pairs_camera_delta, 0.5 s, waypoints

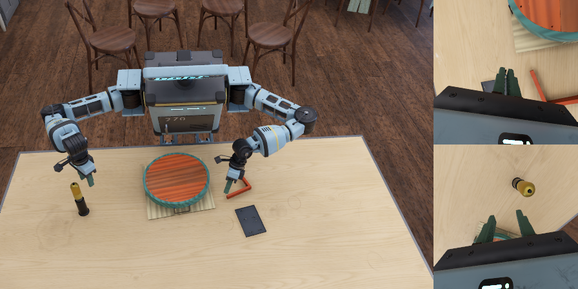R -524 143 1587, -3 70 72, -77 -47 43, 44. L 44 199 1721, -30 86 41, 16 -37 91, 6. Base. Camera 1495, 3 -70 -71

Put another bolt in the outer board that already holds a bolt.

R: position x=+0 y=+1 z=+1 rotation rx=+0.1 ry=+0.0 rz=+0.0 | L: position x=-107 y=-9 z=+6 rotation rx=-0.9 ry=+31.7 rz=-10.0 grip=-6 | base forward=+0 left=+0 turn_left=+0.0
